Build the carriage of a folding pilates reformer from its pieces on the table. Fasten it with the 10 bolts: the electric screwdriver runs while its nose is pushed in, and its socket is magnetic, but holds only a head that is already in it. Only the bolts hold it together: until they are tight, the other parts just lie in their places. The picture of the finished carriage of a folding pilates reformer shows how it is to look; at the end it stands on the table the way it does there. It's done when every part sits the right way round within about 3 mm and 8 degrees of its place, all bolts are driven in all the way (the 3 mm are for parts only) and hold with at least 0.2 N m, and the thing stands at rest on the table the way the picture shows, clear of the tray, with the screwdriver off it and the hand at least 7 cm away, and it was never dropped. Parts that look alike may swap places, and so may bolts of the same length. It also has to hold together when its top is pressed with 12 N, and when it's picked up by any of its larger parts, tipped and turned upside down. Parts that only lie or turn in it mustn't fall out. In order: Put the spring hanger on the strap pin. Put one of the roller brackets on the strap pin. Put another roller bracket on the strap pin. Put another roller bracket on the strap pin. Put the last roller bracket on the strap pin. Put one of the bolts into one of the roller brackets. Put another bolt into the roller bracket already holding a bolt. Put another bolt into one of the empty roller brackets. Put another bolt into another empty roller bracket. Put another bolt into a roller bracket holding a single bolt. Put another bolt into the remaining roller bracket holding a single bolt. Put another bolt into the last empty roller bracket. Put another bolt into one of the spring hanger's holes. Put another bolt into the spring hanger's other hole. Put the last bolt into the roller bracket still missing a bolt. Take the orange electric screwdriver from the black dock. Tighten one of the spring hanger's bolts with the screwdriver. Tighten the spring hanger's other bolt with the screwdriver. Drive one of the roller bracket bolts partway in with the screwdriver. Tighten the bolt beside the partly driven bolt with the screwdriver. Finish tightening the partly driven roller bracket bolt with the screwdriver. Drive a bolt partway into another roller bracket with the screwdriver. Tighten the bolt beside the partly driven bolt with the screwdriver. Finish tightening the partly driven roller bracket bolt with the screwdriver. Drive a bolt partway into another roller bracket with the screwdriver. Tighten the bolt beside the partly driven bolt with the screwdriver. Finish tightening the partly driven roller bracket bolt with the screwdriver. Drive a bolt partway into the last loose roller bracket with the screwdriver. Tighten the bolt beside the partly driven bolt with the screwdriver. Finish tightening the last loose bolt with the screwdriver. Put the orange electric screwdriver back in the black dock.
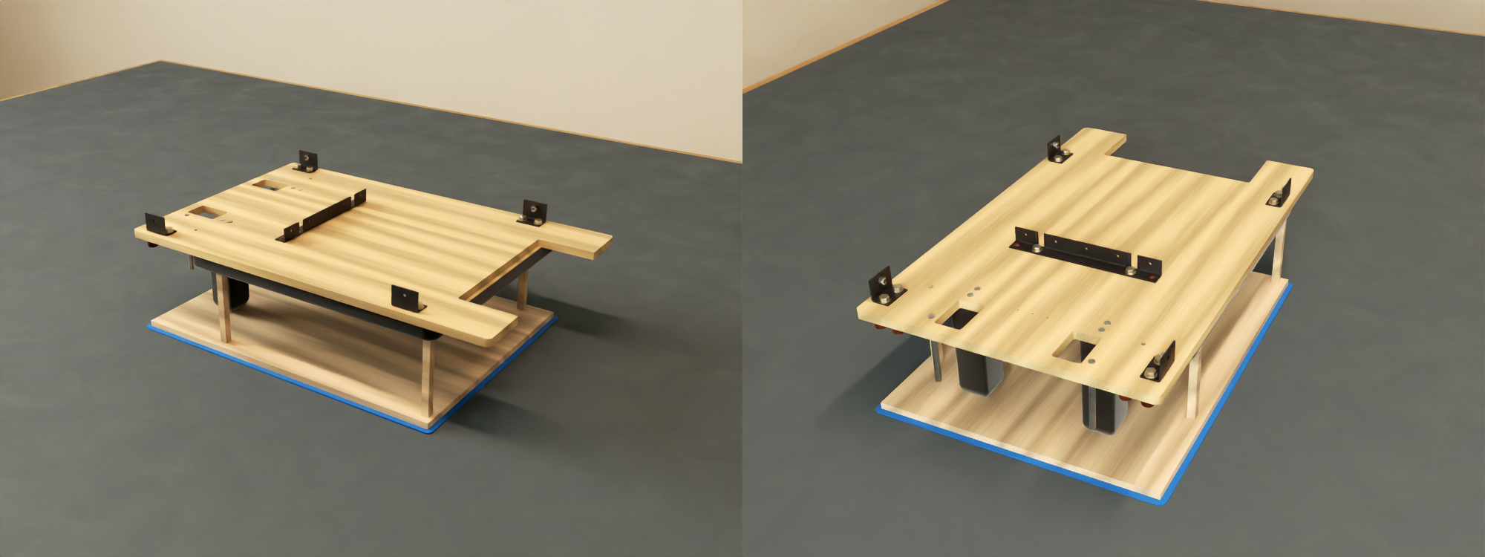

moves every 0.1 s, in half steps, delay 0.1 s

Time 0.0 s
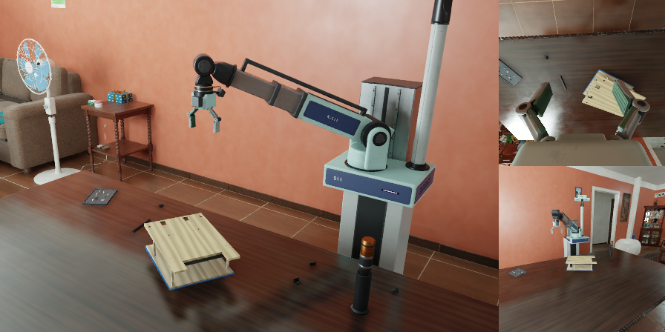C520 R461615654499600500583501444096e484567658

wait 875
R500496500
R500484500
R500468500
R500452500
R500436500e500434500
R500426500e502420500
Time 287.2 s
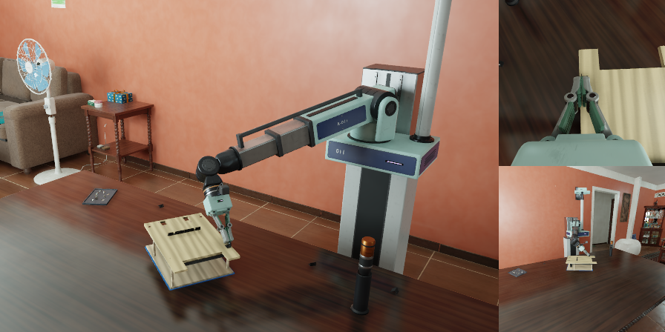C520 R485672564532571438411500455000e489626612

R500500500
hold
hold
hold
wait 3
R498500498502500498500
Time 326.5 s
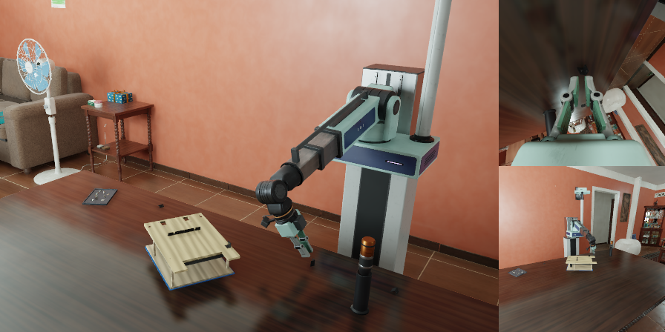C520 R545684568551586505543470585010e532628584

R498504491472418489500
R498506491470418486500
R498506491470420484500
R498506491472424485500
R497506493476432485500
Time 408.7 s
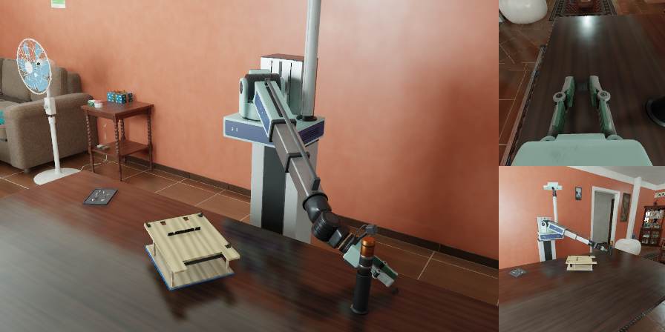C520 R602688539575546452446500416026e553654590

R500500500
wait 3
R500502500
R502504500
R502508498
R505510497
R505512497
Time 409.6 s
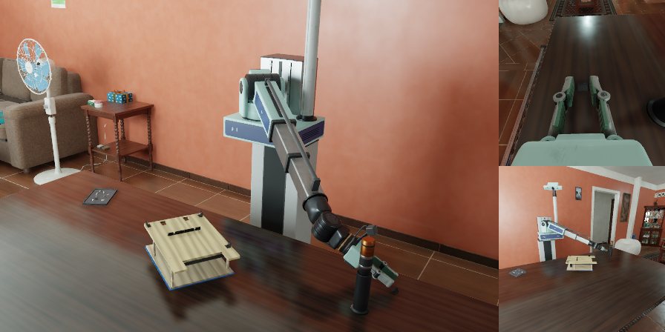C520 R602688539575545452447500415026e554655590

R505512497
R503514496
R503514496498500498500
R505514497
R504512499
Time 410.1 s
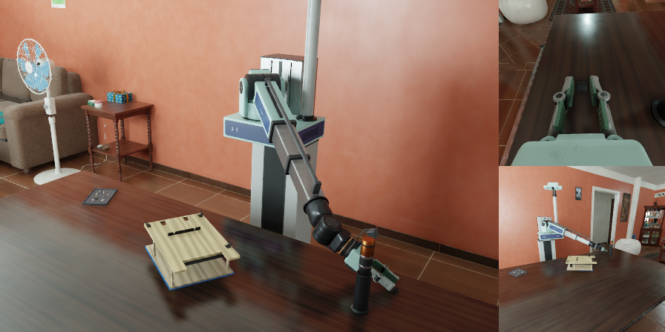C520 R603691539575545452447500415026e554657589

R502512498
R500510500
R500508500
R500508500
hold
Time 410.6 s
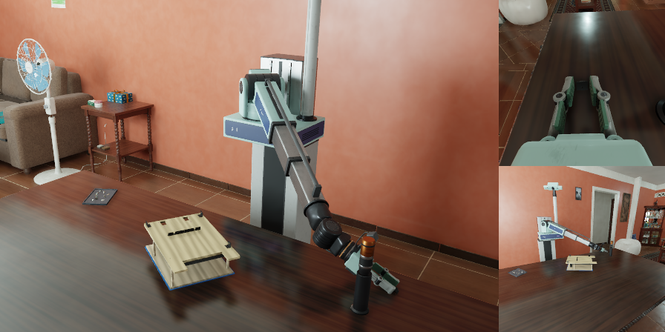C520 R603693538576544452447500415026e554659589

R500506500
R500508500
R500500500
hold
hold
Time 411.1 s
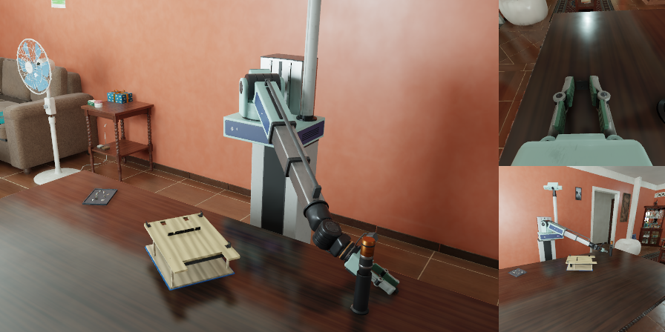C520 R603693538576544452447500415026e554660589

hold
hold
hold
R500500500500500500474
hold
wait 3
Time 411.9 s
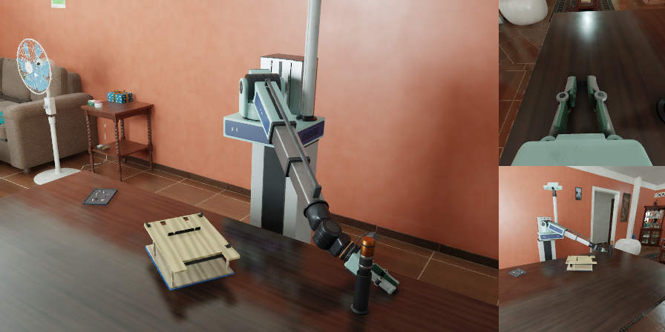C520 R603693538576544452447500415018e555659589

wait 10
R498496500
R494488501497500504500
R485478503494502511500
R470470509490504522500
R448462519483506537500
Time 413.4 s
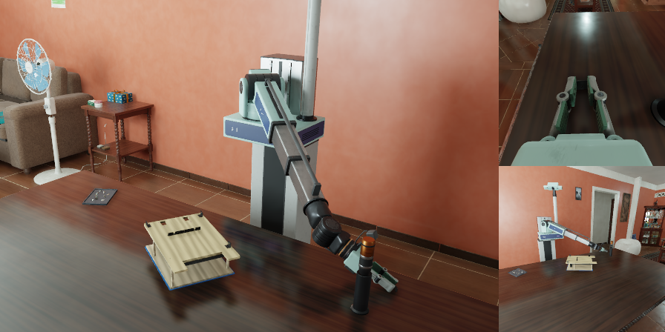C520 R602691538574546451446497416018e554658589

R425458529479508549500
R403456539474508560500
R388460544475506567500
R380464544477504569500
R378466544478504571500
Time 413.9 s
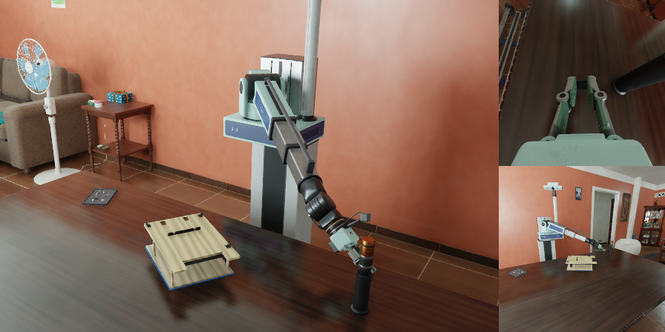C520 R583683546550562439452461422018e549641604

R375470546482502572500
R373470545486502573500
R371472547490502573500
R371474545494500572500
R373476545498500573500
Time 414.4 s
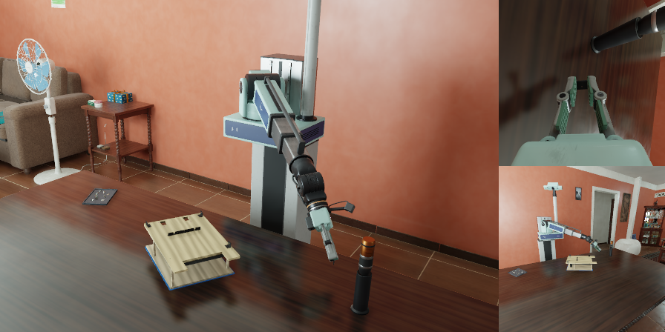C520 R558677555516571432478435427018e543630618

R374476541501500571500
R374476541505500572500
R374478541509500573500
R374482543513500572500
R372484543515500572500
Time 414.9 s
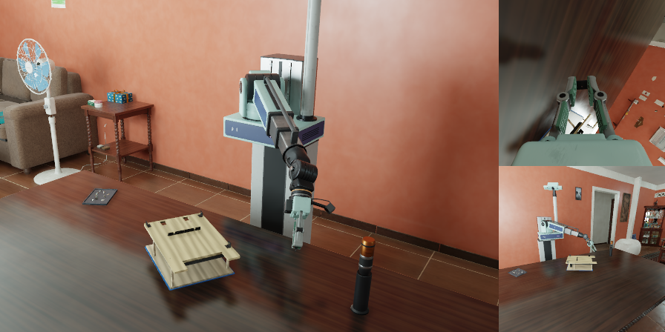C520 R533673563482572433512434426018e538625625

R370486542519500571500
R370488542523500572500
R370490542527502570500
R372492543532504569500
R376496542534506568500
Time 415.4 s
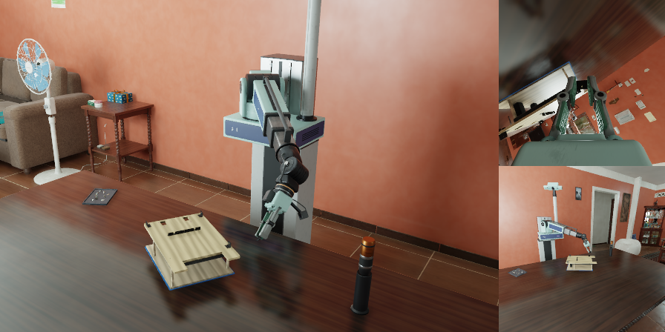C520 R509670570452565442537455419018e533626628

R384500541536506566500
R396504535535506560500
R413508528533506551500
R439510519525506537500
R461510511518506526500
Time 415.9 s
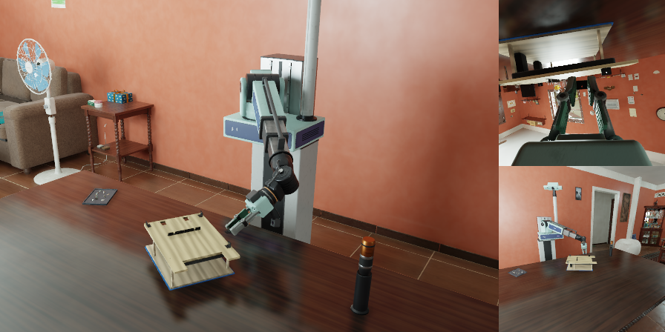C520 R487671577424550458546494411018e527634625

hold
hold
hold
R498500500502500500500
hold
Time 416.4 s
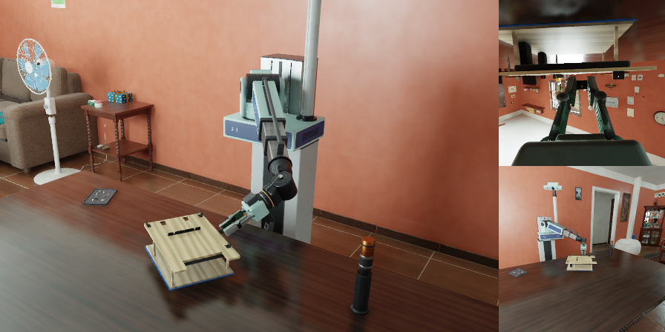C520 R484672578421547461544501410018e527636624

R500500500
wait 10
R498502500498500500500
R498506500
R498510500496502497500
R498512500494502497500
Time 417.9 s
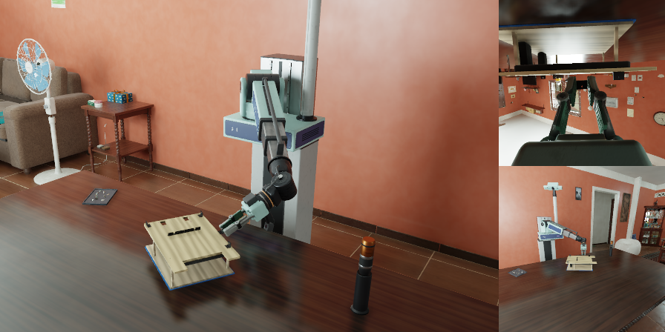C520 R484672578421547461544500410018e527637624

R498512500494502497500
R498512500
R500510500496502499500
R500508500
R500508500
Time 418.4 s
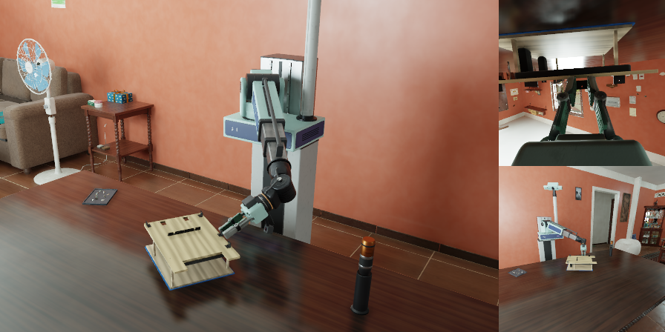C520 R484674577421547460543497410018e527639624

R500508500500500500500
R500508500
R500506500
R500500500
hold
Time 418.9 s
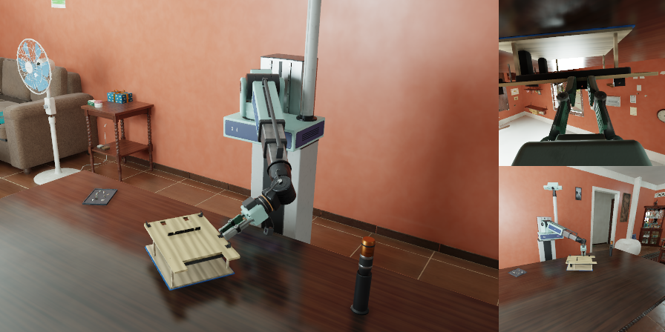C520 R484675577421546460543497410018e527640624

hold
hold
hold
R500500500500500500515
R500500500500500500508
hold
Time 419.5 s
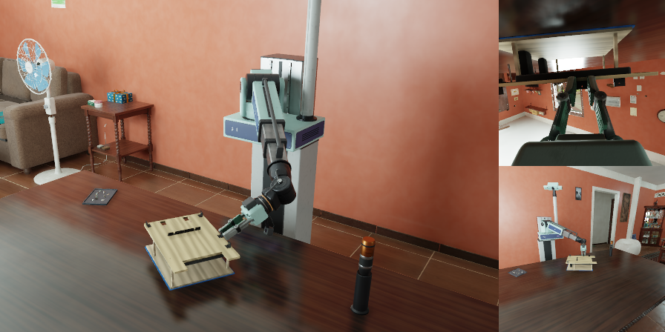C520 R484675577421546460543496410026e527639624

hold
hold
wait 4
R502498500
R504498501
R511494506
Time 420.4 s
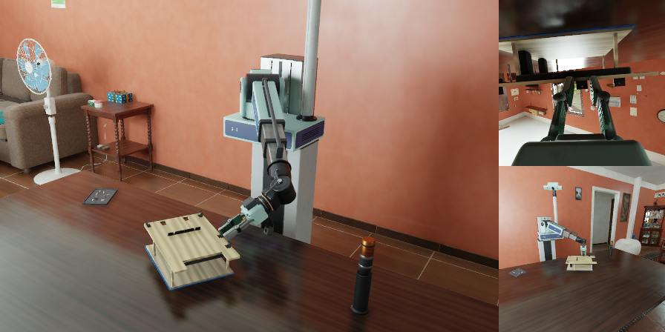C520 R484675577421547460543496410026e527639624

R517490509
R522486512
R526484513
R526486513
R522490510
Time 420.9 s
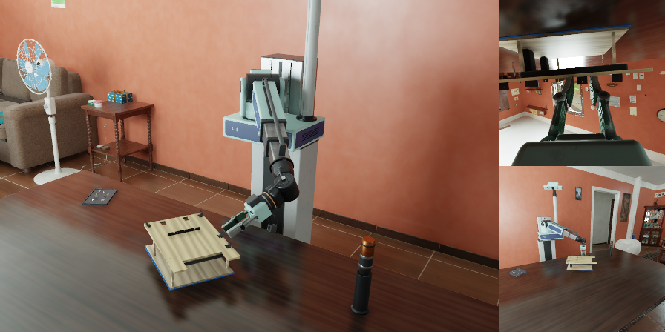C520 R488673579421547460543496410026e530637626

R513494507
hold
hold
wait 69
R500498500504498501500
R500494498510494500500
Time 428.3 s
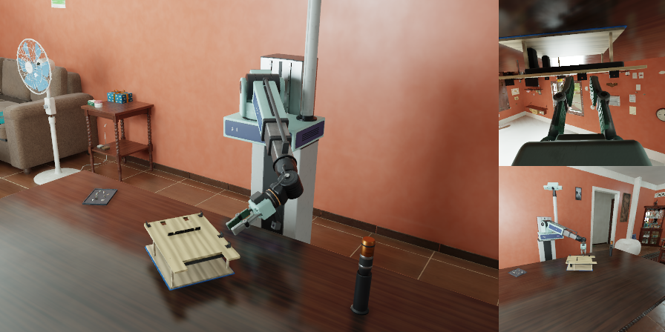C520 R490672581421547460543497410026e532636627

R498490498522488502500
R496486499534480502500
R494482499548472505500
R493480497560464505500
R493482497566456504500
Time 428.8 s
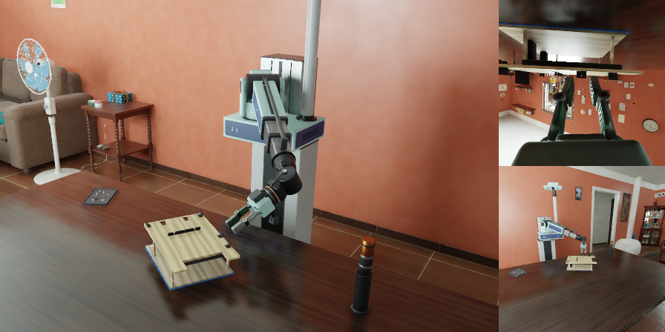C520 R489669580424553462553516417026e529630626

R491484494569450503500
R491488496569448503500
R491490496565448502500
R493492497563444502500
R493492495563440502500
